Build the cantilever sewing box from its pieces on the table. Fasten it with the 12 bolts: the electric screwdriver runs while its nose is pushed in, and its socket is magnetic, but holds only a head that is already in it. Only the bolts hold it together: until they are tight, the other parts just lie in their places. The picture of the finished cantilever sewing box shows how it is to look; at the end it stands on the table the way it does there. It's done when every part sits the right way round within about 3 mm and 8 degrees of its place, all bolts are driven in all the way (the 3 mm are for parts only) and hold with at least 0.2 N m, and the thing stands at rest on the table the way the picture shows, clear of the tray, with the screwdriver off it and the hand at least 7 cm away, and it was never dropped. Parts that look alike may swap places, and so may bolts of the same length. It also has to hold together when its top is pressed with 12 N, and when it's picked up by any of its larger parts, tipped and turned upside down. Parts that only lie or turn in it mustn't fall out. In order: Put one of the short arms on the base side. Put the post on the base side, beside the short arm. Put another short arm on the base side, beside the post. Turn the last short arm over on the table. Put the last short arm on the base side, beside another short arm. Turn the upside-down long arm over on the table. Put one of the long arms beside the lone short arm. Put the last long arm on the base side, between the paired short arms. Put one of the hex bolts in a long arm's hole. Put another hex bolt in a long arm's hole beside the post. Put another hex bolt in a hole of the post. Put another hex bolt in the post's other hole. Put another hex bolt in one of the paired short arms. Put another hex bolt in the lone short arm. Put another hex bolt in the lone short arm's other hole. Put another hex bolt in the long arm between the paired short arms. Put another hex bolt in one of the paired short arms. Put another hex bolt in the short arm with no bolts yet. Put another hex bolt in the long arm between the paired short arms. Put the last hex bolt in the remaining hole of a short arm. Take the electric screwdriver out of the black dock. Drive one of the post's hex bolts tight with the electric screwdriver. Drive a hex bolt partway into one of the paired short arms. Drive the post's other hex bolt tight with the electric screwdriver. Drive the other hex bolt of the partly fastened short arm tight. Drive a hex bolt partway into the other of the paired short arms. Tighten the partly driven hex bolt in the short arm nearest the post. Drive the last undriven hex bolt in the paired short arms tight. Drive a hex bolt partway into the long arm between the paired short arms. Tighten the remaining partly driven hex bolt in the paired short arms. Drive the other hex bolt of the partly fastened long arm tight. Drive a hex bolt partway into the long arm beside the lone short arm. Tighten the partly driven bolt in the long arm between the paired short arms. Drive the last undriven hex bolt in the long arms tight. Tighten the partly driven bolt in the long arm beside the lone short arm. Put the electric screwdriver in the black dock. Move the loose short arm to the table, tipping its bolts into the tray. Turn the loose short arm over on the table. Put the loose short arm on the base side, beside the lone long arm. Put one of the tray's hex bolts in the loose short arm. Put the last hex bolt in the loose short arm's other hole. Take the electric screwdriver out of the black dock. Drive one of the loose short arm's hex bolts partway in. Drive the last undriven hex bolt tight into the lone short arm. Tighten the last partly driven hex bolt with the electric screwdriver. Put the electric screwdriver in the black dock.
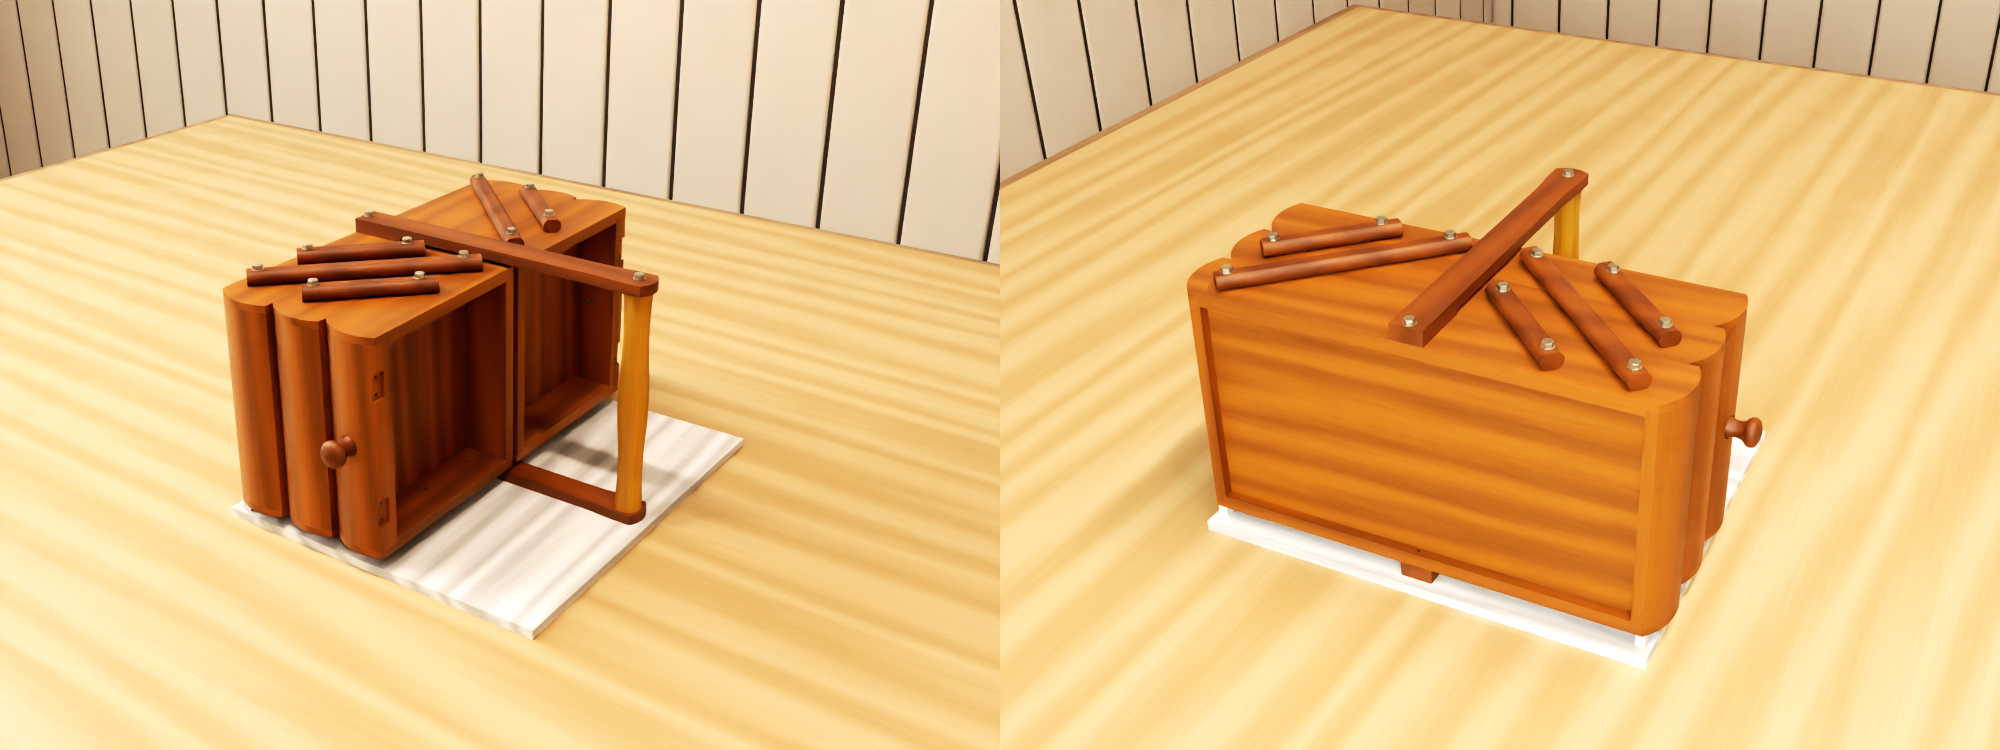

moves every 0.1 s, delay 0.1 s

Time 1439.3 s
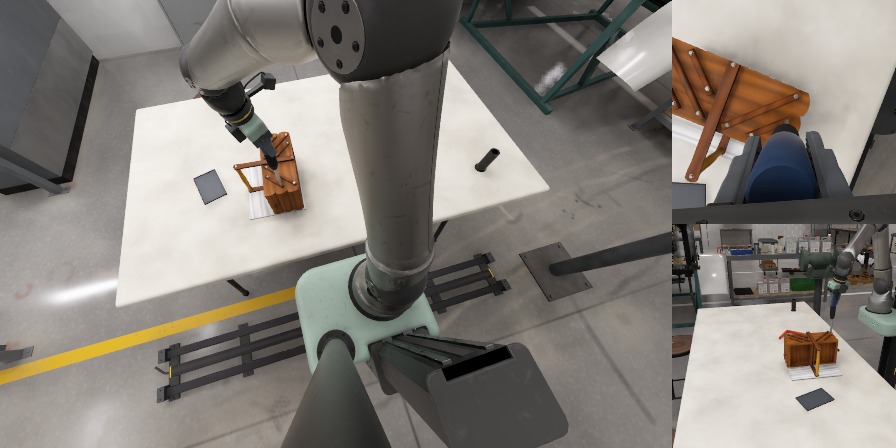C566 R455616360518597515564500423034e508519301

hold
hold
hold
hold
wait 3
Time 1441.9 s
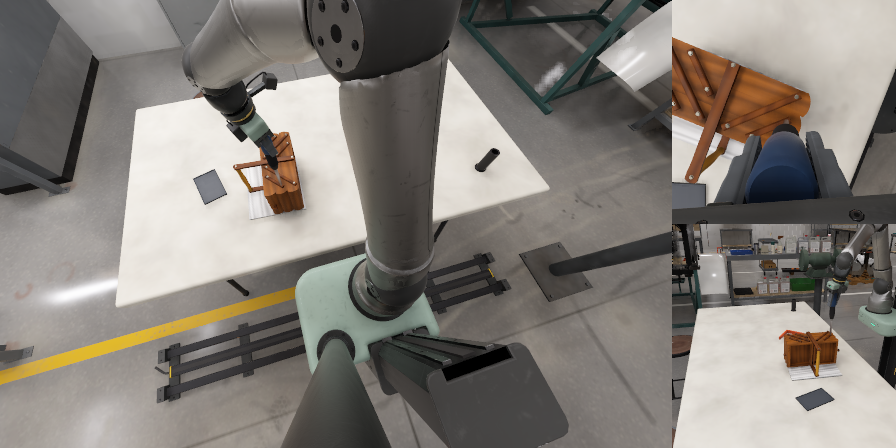C566 R456617360517597514564500423034e508519301

R498500497
R499500498
R500500500
R501500500
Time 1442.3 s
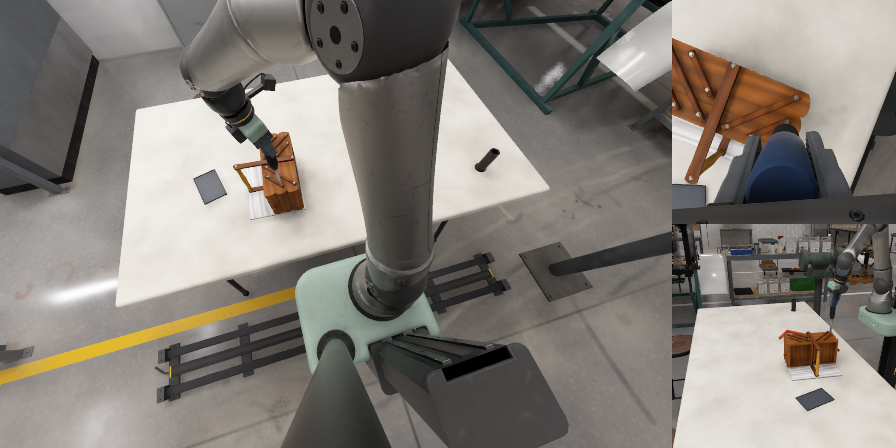C566 R455617360518597515564500423034e508519301

hold
hold
hold
hold
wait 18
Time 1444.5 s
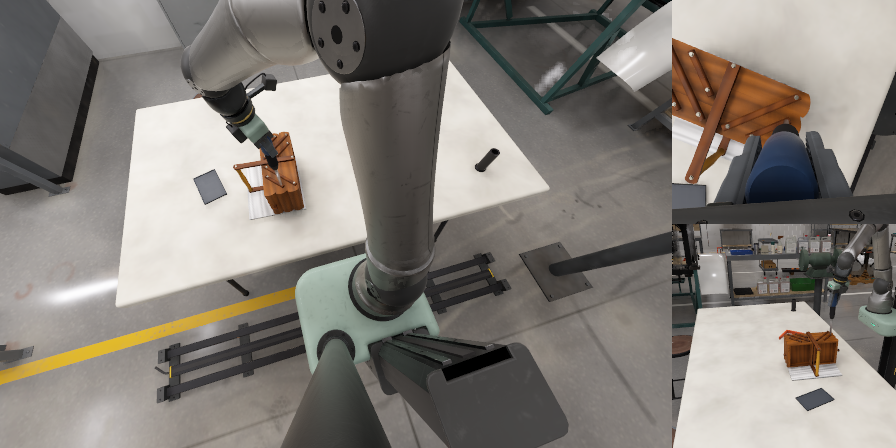C566 R455617360517597515564501423034e508519301

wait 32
R500501500
R500502500
R500503500
R500504500
